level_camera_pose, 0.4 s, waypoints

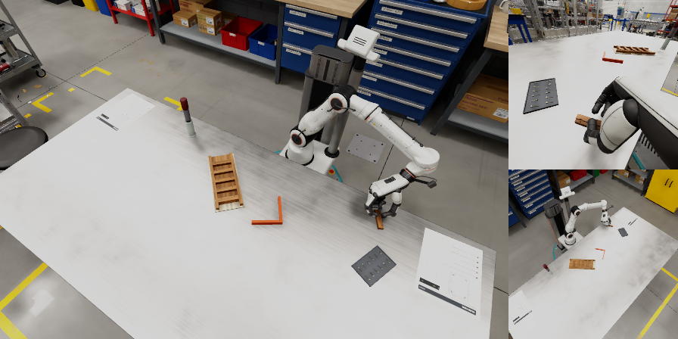R 527 1060 590, -4 87 -50, -100 0 9, 3, tips 24 49 155, 25 85 157, 9 61 105, -14 57 94, -30 55 85. Base. Camera 1847, 0 78 63, 100 0 0
R632765398496587450400500509003t500500500i500500500m500500500r500500500l500500500 B500500500

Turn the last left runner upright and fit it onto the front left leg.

R632769398496587450400500509003r500500499
